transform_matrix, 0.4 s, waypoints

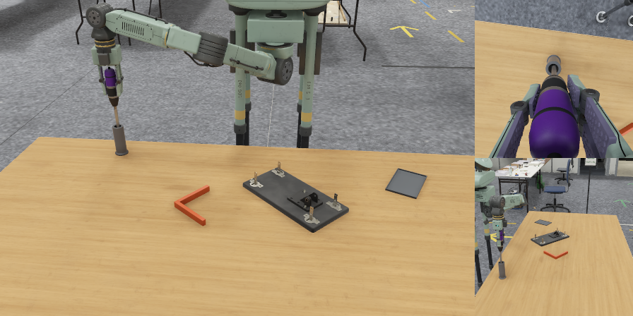R 447 -544 249, -2 -1 -100, -10 99 -1, 36. Base. Camera 1822 23 788, -86 -9 -50, -10 100 -1
matrix: -0.995 -0.101 -0.017 0.447 -0.101 0.995 -0.010 -0.544 0.018 -0.008 -1.000 0.249; gripper: 0.036
base: 0.000 0.000 0.000

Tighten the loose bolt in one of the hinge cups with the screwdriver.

matrix: -0.995 -0.100 -0.004 0.464 -0.100 0.995 -0.005 -0.496 0.004 -0.004 -1.000 0.279; gripper: 0.020
